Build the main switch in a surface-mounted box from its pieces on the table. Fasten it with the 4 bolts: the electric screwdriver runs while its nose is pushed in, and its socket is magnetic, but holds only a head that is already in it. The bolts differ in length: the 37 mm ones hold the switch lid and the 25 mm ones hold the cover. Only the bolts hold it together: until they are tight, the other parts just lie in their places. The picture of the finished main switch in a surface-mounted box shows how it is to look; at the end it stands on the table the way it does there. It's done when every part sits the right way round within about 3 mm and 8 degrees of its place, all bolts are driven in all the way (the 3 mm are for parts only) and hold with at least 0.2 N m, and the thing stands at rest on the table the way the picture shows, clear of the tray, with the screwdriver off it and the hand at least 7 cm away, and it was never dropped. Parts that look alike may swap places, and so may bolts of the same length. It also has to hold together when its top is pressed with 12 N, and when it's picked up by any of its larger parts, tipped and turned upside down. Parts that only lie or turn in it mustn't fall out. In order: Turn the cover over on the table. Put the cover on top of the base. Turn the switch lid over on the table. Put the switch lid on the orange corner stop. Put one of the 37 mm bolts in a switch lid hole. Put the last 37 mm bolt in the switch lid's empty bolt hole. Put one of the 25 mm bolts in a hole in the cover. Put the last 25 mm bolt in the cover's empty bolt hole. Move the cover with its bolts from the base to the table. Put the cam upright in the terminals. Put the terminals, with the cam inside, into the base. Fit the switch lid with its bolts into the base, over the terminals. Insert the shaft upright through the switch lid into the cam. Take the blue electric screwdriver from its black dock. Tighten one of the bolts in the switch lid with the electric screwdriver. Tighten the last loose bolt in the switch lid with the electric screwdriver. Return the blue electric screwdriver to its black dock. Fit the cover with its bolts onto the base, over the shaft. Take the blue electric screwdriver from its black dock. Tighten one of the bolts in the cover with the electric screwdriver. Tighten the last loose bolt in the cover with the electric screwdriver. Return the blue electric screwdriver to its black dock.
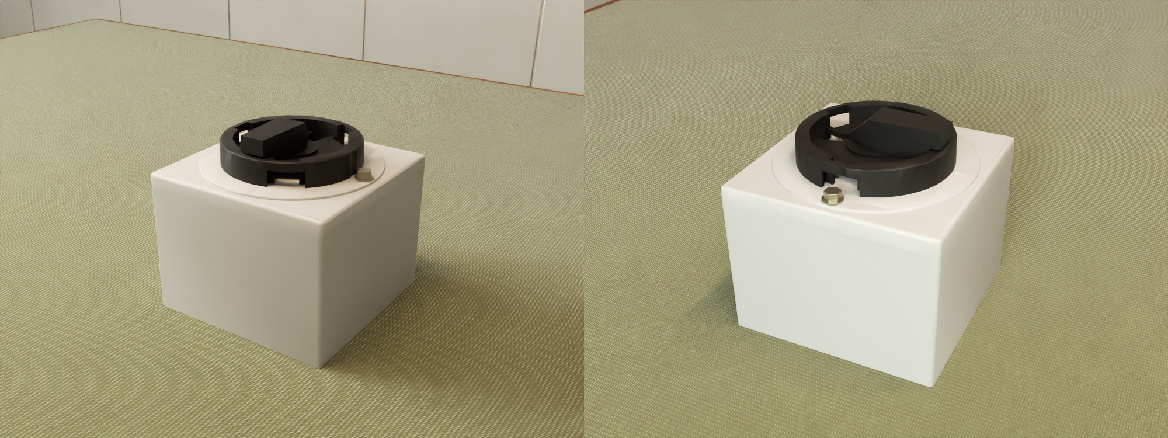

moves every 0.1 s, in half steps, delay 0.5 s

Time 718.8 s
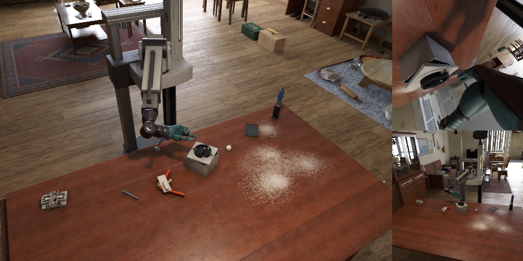C541 R504738514598497482515567572093t515490622i524604619m507605623r491531578l482532570e451710529

R508492496466486495500
R508492496465484497500
R507492497465484497500
R507494497466484495500
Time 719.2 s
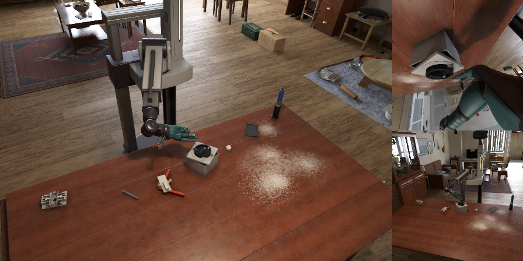C541 R506736514599491493512582556093t515490622i524604619m507605623r491531578l482532570e452708529

R507494497466484495500
R507494497466484495500
R507494497465482497500
R508494499465482497500
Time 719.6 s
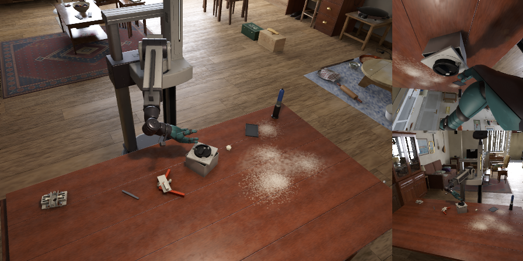C541 R508734514599488509509594532093t515490622i524604619m507605623r491531578l482532570e454706528

R508494499466482495500
R507494497468482497500
R507494497467482498500
R507496497467482498500
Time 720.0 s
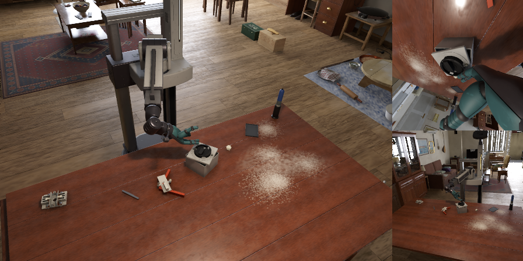C541 R509733514597488522510599511093t515490622i524604619m507605623r491531578l482532570e455704528

R507496497468482497500
R507496497468480497500
R506496499468480497500
R506496499467480498500
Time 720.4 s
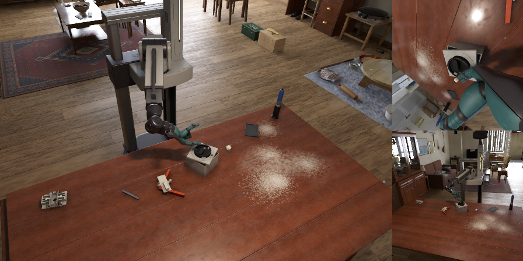C541 R510731515592493537512599488093t515490622i524604619m507605623r491531578l482532570e457702527

R506498499467480498500
R507498500468480497500
R506498499470478498500
R507498497468478499500
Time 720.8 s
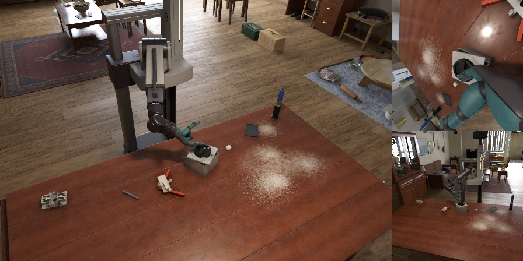C541 R511731515585503552518592464093t515490622i524604619m507605623r491531578l482532570e459700526

R507498497467478498500
R506500499470478498500
R506500499470478498500
R506500499470478498500
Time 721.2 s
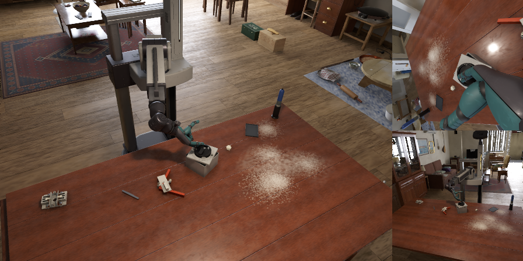C541 R512731516578514561526582449093t515490622i524604619m507605623r491531578l482532570e461698525

R506500499468478499500
R504500498468478499500
R504500498468476499500
R504502498471476499500
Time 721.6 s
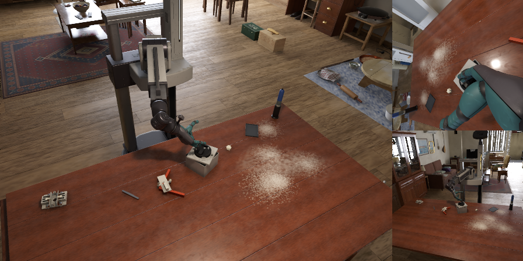C541 R513731516566531569538566435093t515490622i524604619m507605623r491531578l482532570e463696525

R505502496471476499500
R505502496470476501500
R506502499470476501500
R506502499470476501500
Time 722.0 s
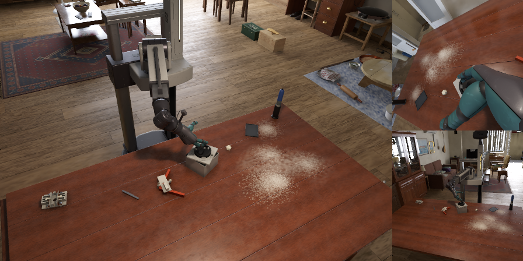C541 R513731516556544570548552429093t515490622i524604619m507605623r491531578l482532570e466694525

R504502498470476501500
R502504497471476499500
R504504498471474499500
R505504496472474502500
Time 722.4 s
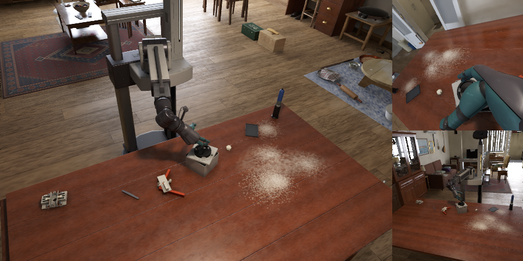C541 R514732516543560568561536429093t515490622i524604619m507605623r491531578l482532570e469692525

R505502496472474502500
R504504495472474502500
R504504495473474500500
R504506495473474500500
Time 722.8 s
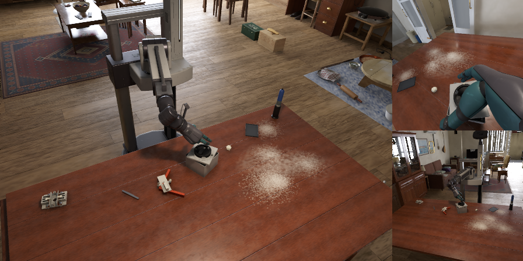C541 R514734515532574560573521435093t515490622i524604619m507605623r491531578l482532570e471690525

R504506495472474502500
R504506495472474502500
R504506495472472502500
R504506495473472503500
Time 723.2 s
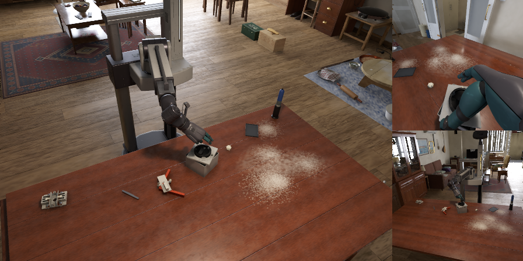C541 R515735514520585548584510447093t515490622i524604619m507605623r491531578l482532570e474689526

R504506495473472503500
R505508494473472503500
R505508494473472503500
R505510494473472503500
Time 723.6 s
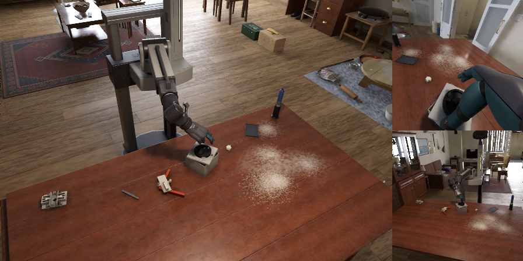C541 R516736513511595530594500466093t515490622i524604619m507605623r491531578l482532570e476688527

R505510494476472502500
R505510494476472502500
R502510494478476504500
R502508494483480503500
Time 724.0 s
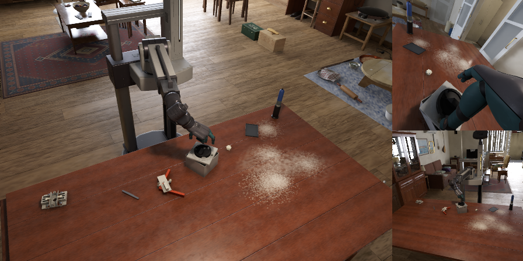C541 R516738511504599513599497487093t515490622i524604619m507605623r491531578l482532570e479687528

R501506496490488500500
hold
hold
hold
